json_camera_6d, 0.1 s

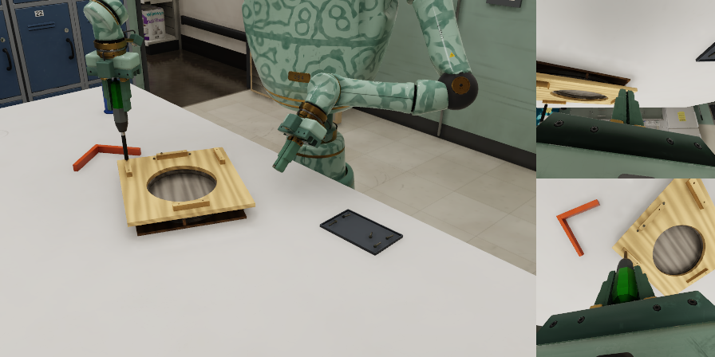R -347 -172 1289, 1 89 46, 96 11 -24, 30. L 27 -29 1261, -53 84 -10, 53 23 -82, 2. Base. Camera 1402, 0 -89 -46
{"right": {"position": [-0.347, -0.172, 1.289], "rotation": [0.263, -0.449, 0.854, 0.965, 0.113, -0.238], "gripper": 0.030}, "left": {"position": [0.027, -0.029, 1.261], "rotation": [0.661, 0.487, 0.570, 0.530, 0.234, -0.815], "gripper": 0.002}, "base": [0.000, 0.000, 0.000]}

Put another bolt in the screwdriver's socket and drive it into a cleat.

{"right": {"position": [-0.347, -0.168, 1.290], "rotation": [0.265, -0.447, 0.855, 0.964, 0.114, -0.239], "gripper": 0.016}, "left": {"position": [0.026, -0.029, 1.260], "rotation": [0.662, 0.487, 0.570, 0.530, 0.233, -0.815], "gripper": 0.000}, "base": [0.000, 0.000, 0.000]}
